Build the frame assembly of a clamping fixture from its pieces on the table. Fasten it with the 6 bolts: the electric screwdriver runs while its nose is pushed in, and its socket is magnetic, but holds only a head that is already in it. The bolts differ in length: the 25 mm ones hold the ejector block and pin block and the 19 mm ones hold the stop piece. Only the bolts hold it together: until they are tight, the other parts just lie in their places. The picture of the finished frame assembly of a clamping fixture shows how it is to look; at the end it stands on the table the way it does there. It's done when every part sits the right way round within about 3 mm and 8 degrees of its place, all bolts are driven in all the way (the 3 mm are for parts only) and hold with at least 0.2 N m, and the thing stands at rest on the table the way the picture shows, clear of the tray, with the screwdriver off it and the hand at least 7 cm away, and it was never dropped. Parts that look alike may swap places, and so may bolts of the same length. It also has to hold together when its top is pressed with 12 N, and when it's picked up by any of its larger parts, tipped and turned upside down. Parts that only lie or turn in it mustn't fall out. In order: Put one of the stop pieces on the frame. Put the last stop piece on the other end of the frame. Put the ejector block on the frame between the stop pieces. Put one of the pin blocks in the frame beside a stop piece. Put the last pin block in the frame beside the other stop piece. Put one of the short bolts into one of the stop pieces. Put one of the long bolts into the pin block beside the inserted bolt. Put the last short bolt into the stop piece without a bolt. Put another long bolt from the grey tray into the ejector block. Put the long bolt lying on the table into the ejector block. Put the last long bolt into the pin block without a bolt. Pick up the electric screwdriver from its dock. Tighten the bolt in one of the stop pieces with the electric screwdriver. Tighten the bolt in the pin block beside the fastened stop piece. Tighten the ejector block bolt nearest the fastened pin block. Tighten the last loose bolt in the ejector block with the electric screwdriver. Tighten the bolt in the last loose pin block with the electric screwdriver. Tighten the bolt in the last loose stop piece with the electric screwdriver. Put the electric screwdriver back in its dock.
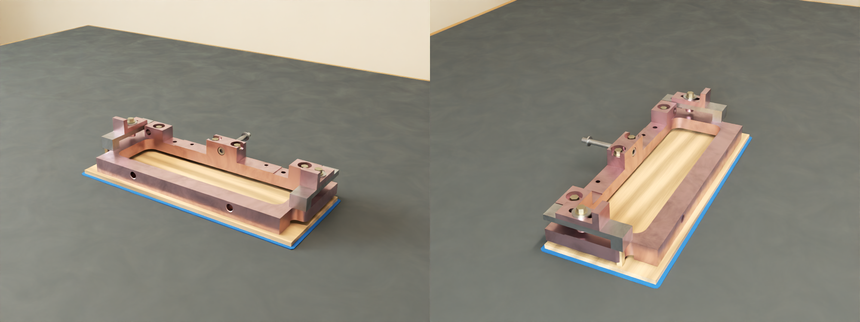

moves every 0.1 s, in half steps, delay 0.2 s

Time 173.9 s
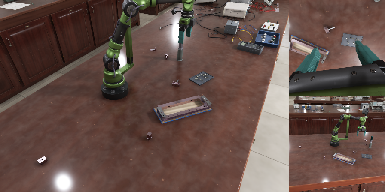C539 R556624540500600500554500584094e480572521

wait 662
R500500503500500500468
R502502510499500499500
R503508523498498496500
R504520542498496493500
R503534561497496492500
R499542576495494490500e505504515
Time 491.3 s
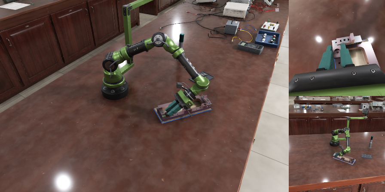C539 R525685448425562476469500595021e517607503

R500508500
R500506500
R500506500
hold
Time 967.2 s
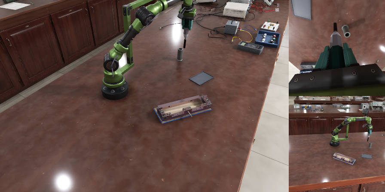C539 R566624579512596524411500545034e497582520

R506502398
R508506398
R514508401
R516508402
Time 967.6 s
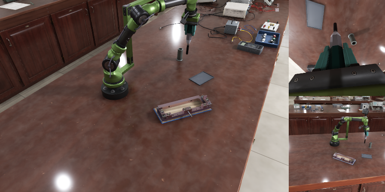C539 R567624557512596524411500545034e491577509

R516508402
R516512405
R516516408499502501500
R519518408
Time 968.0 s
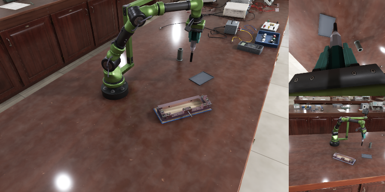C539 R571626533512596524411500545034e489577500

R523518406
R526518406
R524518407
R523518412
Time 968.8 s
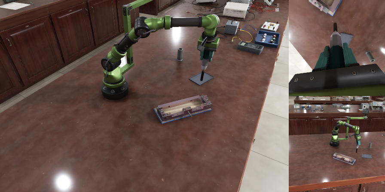C539 R580635493511597524411499545034e497588486

R514522447
R510522466
R507516481
R501508493
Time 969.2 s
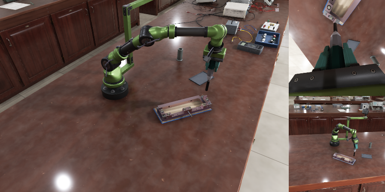C539 R583639480511597524411499545034e501593483

hold
hold
hold
hold
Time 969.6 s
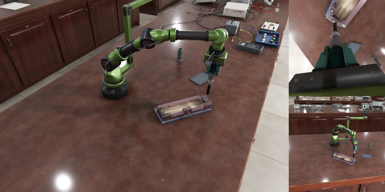C539 R584642478511597523411499545034e502595481

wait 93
R501500499
R501504496501498499500
R501510496501496499500
R498516496501496499500
R500520497500496497500
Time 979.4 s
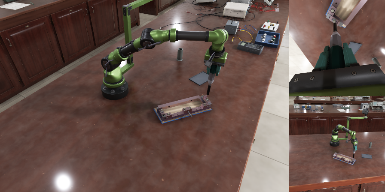C539 R584643477512596524410500545034e502595481

R500518497
R500512500
R501508501
R501504501
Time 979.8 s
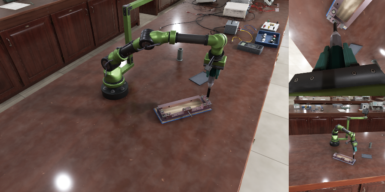C539 R584647477512596525410501543034e501595479

hold
hold
hold
hold
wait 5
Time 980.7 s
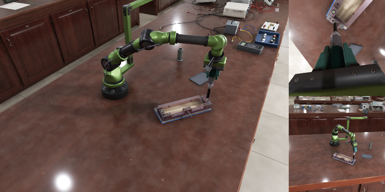C539 R584648477512596524410501543034e501595479

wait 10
R499498499
hold
R498500496
R499504499
R499508499
R500508500
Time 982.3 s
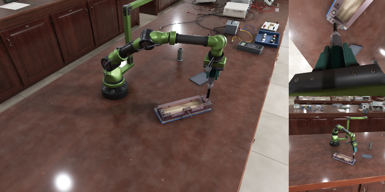C539 R584649476512596524410501543034e501595479

R500510497
R499514499
R499516499
R500516500
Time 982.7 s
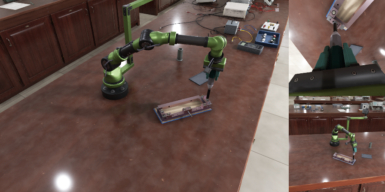C539 R584649476513596525410501543034e501595479

hold
R503516500
hold
hold
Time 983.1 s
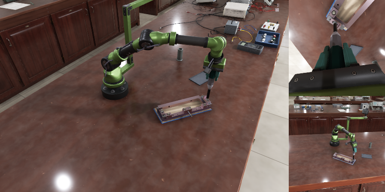C539 R584650476513596524410501543034e501595479

hold
R500510497
hold
hold
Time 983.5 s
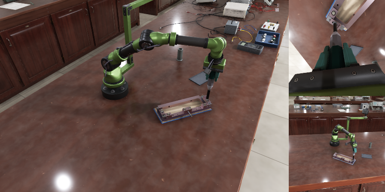C539 R584651476512596525410500543034e501596479

R501510499
hold
hold
R500510497
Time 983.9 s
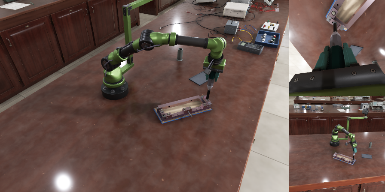C539 R584651476512596525409500542034e501596479

R500512497
hold
hold
R500512497
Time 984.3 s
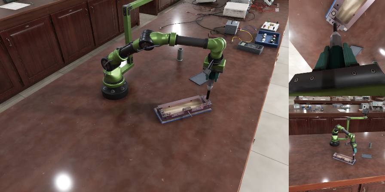C539 R584651476512596525409501542034e501596478

hold
R500512497
hold
R501512496
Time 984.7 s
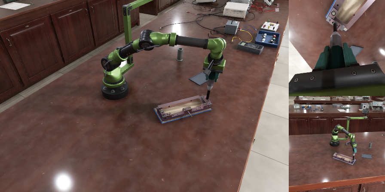C539 R584651476512596525409501542034e501596478

R503512497
hold
hold
R500512497
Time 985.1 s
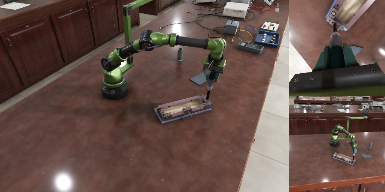C539 R584652476512596525409500542034e501596478

hold
R500510497
hold
hold
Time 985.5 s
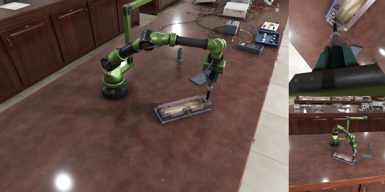C539 R584652476512596525409500543034e501596478

hold
hold
hold
hold
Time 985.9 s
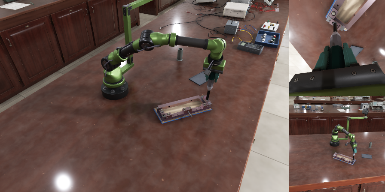C539 R584652476512596525409500542034e501596478

R501510499
hold
R501510496
hold
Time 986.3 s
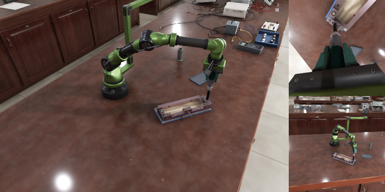C539 R584652477512596525409500542034e501596478

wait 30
R500508497
R500502497
R501494496
R501476496
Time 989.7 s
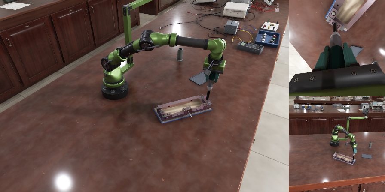C539 R584652476512596525409500542034e501596478

R500460494
R491454483
R482468475
R479486467
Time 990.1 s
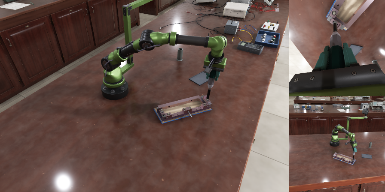C539 R584647476512596525410501543034e501596479

R482502469
R487510479501502501500
R494510492
hold
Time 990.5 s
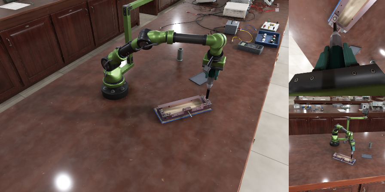C539 R580644469512596525410501543034e498594477

hold
hold
hold
hold
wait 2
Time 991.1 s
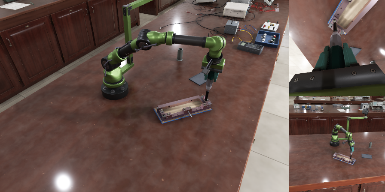C539 R579645468512596525410500543034e498594477

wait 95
R500500500
R499504499
R499508499
R499514499
R500520500
R499520501
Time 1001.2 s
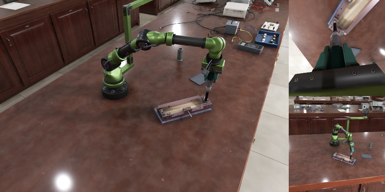C539 R579648468512596525410500543034e498594476

R499514501
R500508500
R500506500
hold
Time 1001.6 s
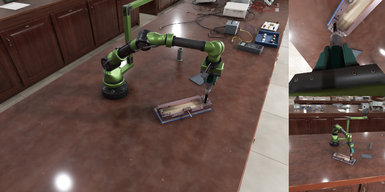C539 R579651468512596525410500543034e498594475

hold
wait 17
R500498497
R501500496
R501504499e498504493
